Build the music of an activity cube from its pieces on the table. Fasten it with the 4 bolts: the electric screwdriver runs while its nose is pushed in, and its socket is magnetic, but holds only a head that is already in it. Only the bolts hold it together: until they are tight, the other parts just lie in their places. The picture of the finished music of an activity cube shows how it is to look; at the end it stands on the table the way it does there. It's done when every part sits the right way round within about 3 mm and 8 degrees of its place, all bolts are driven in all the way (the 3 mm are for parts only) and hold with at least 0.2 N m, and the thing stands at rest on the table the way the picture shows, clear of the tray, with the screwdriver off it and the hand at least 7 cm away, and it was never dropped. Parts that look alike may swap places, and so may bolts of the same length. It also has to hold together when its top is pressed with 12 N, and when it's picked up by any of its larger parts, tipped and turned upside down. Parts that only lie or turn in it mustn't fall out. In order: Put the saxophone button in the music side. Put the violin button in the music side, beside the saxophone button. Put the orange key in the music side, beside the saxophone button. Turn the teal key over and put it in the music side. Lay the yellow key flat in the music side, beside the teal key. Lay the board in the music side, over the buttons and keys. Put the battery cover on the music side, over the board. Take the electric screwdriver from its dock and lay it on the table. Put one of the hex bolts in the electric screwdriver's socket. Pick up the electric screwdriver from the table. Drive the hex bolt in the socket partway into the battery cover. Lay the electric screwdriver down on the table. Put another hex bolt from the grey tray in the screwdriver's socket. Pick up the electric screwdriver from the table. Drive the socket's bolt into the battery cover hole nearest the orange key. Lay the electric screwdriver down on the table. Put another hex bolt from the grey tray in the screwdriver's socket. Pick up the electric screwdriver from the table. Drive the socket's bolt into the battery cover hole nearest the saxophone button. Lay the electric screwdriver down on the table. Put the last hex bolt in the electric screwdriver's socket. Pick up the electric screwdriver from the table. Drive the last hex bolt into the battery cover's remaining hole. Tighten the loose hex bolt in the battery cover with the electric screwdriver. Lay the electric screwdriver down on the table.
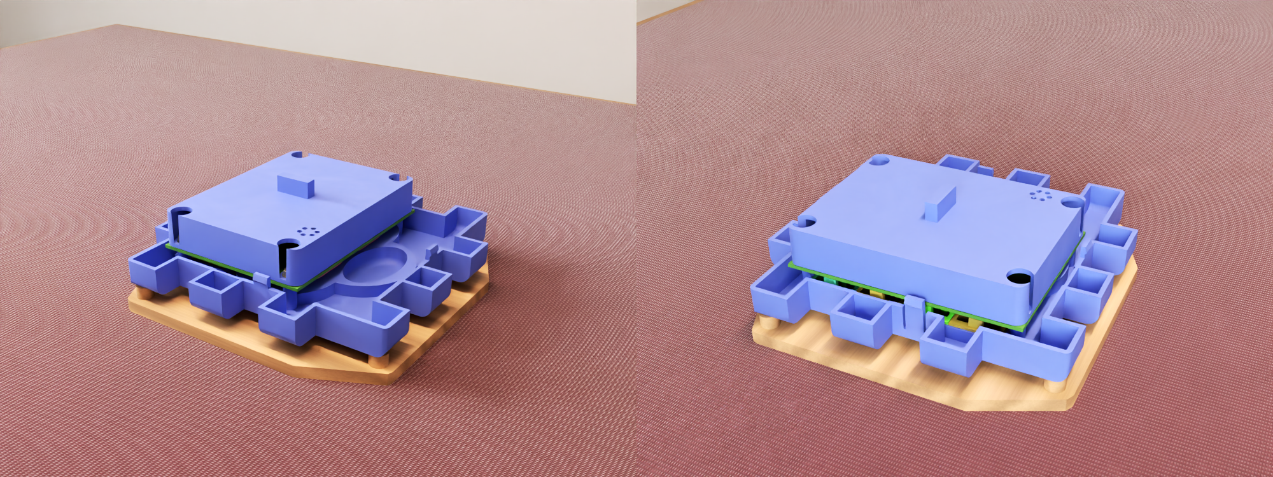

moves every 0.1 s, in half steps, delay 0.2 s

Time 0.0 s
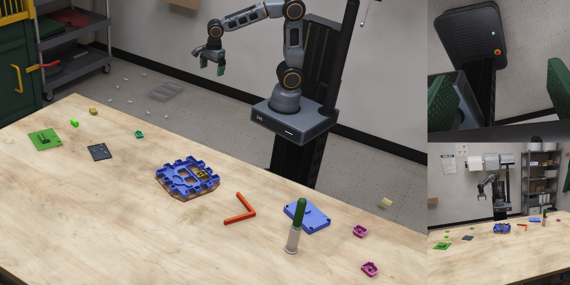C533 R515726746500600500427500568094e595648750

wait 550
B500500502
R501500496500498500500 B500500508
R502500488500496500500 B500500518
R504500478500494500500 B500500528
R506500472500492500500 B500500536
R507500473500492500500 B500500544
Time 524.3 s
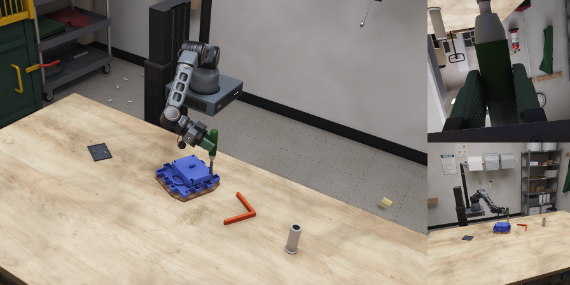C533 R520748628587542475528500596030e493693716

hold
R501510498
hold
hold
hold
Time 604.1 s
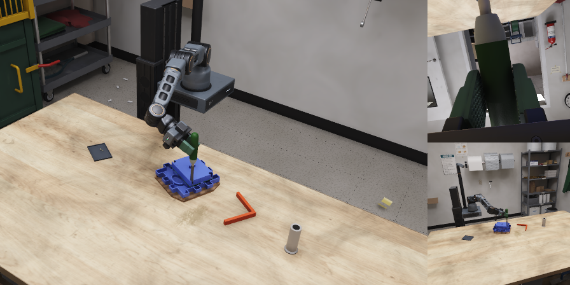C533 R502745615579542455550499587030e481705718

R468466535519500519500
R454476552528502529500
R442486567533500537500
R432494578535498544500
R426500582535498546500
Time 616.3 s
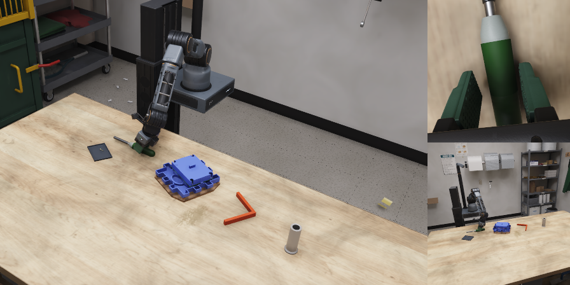C533 R443791679464591521551500586042e479687726

R460464500499496485500
R444474501497494478500
R430482501493492472500
R421496502489488471500
R419510501485488471500
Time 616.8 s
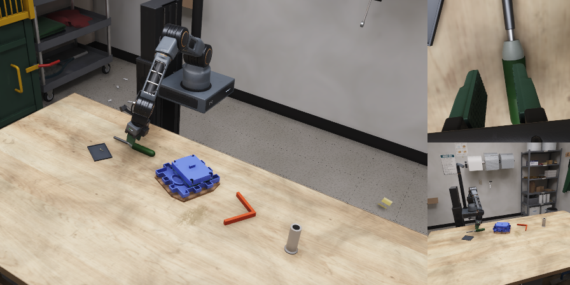C533 R433782679476595518548495588026e473683731

R425524501483488475500
R434534500485490482500
R449536499488492487500
R466528499490494492500
R481518500493496495500
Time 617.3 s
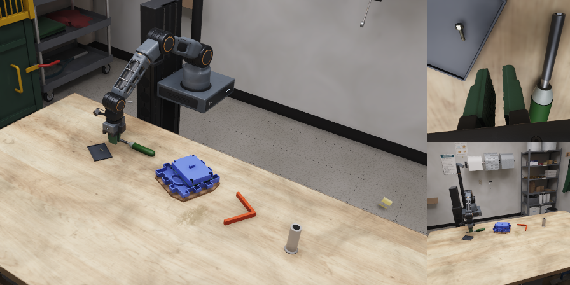C533 R413787679497600504538497592012e458690735

R491508501496498499500
hold
hold
hold
hold
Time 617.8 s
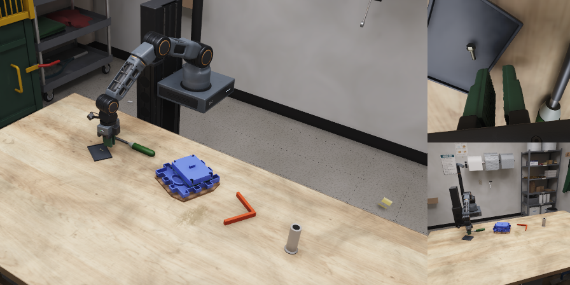C533 R409790679500600500535500593012e454695735

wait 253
R500500500500500500496
R500500500500494500500
R500500500500486500500
R499500502499472497505
R497498501499458497500
R497498503497446497500
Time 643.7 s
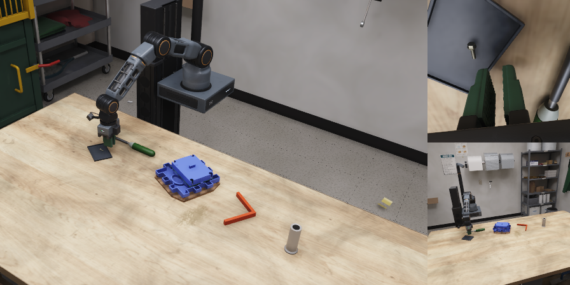C533 R410790679500600500532500595012e454694735

R497500503498438495500
R496500505498436495500
R494500504497434497500
R495498502494434498500
R497498503495434496500
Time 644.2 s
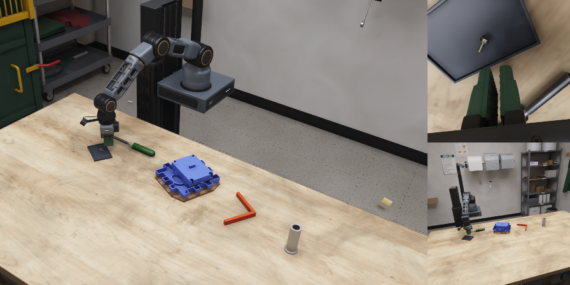C533 R409790680504600499481502598007e452695736

R497498503495434496500
R497500503492434497500
R497500503492434497500
R496498505492434497500
R494498504490434499500
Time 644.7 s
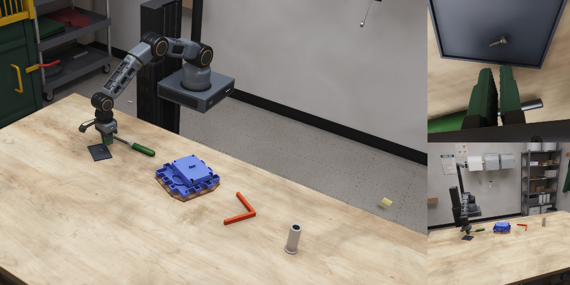C533 R408790680508600497428508568007e451696737

R495498502490434499500
R497498503490434499500
R497498503490434499500
R497498503489434500500
R497500503487434500500
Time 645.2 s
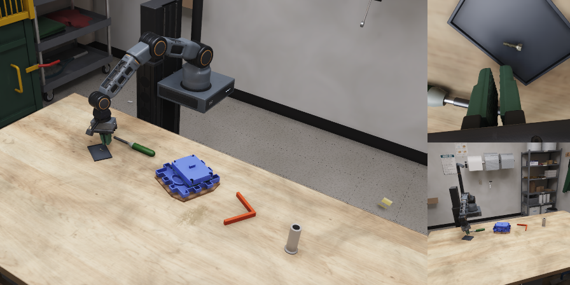C533 R406789681512599495402513512007e449696738

R497500503487434500500
R495500502487436502500
R497500503487436502500
R497498503485434501500
R497498503487438502500
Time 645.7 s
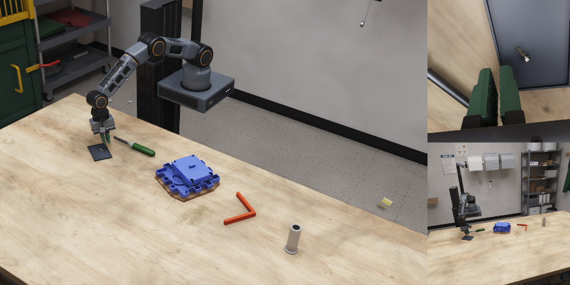C533 R405789682516598492413510452007e448697739

R497498503487446502500
R497500501489458500500
R497500501494472500500
R498500499497484501500
hold
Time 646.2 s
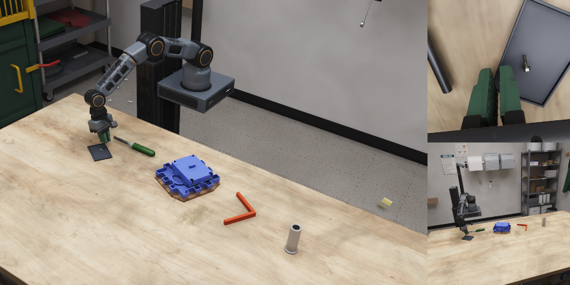C533 R404789683520597489449501414007e447697740

hold
hold
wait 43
R501500496
R501502492
R502506482500502500500
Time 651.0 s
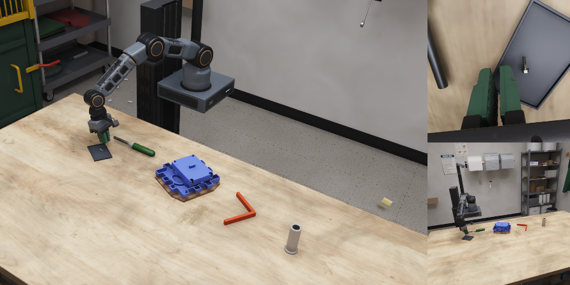C533 R404789683520597490455500411007e446698740

R502508471
R502512469500502500500
R502514471500502500500
R504514478
R500514487
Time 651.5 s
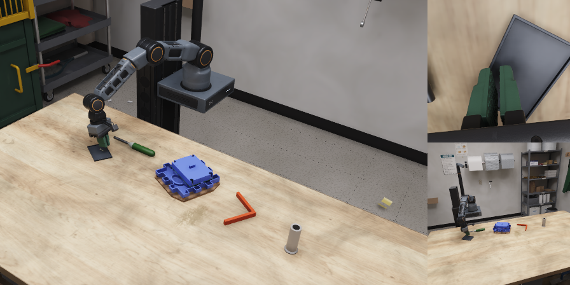C533 R405791677520597490454500411007e447703737

R500514494
R501514498
R500508500
R500504500
R500502500
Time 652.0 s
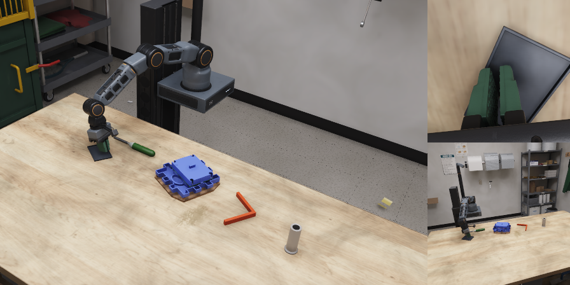C533 R405795674520597490453500412007e447708735

R500502500500502500493
hold
hold
hold
hold
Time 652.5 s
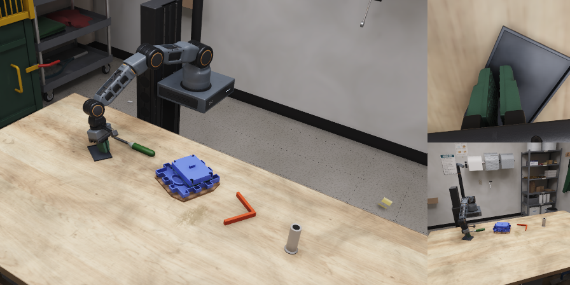C533 R405795674520597489453500412007e446709735

hold
hold
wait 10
R500498500
R500494500
R500488500
